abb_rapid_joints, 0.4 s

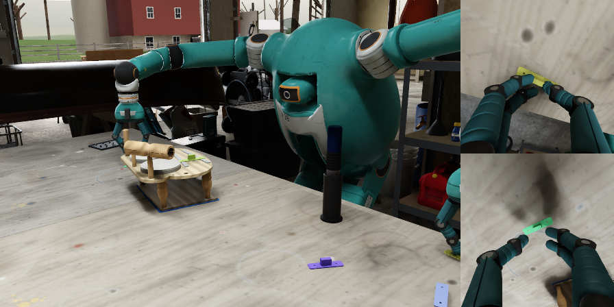R joints 89 71 -67 88 -91 83 71, 560 -315 59, 1 0 -100, -83 56 -1, 27, tips 0 -23 146, 12 21 147, -12 21 147. L joints 70 109 -83 85 -66 57 -84, 376 627 23, 0 0 -100, 30 -95 0, 8, tips 0 16 145, 12 -13 146, -12 -5 145. Torso joints 404. Base. Camera 1090 890 383, -59 -77 -26, -79 61 -3
T_ROB_R: MoveAbsJ [89.2,71.3,-67.0,87.7,-91.4,83.0,71.4], vmax, fine, tool0;
T_ROB_R: g_MoveTo 26.8;
T_ROB_R: Set_thumb [0.0,-22.7,145.8];
T_ROB_R: Set_index [11.5,21.1,147.2];
T_ROB_R: Set_middle [-11.5,21.4,146.6];
T_ROB_L: MoveAbsJ [70.3,108.6,-82.9,84.9,-66.1,56.6,-84.1], vmax, fine, tool0;
T_ROB_L: g_MoveTo 8.3;
T_ROB_L: Set_thumb [0.0,16.3,144.9];
T_ROB_L: Set_index [11.5,-12.9,146.4];
T_ROB_L: Set_middle [-11.5,-5.4,145.0];
Set_torso [404.4];
Set_base [0.0,0.0,0.0];

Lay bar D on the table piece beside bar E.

T_ROB_R: MoveAbsJ [89.2,71.3,-67.0,87.7,-91.3,82.9,71.4], vmax, fine, tool0;
T_ROB_R: g_MoveTo 26.9;
T_ROB_R: Set_index [11.5,21.2,147.2];
T_ROB_R: Set_middle [-11.5,20.8,146.7];
T_ROB_L: MoveAbsJ [73.9,112.5,-77.2,90.9,-69.1,64.5,-85.9], vmax, fine, tool0;
T_ROB_L: g_MoveTo 0.0;
T_ROB_L: Set_thumb [0.0,12.5,143.7];
T_ROB_L: Set_index [11.5,-8.2,144.6];
T_ROB_L: Set_middle [-11.5,-5.5,144.9];
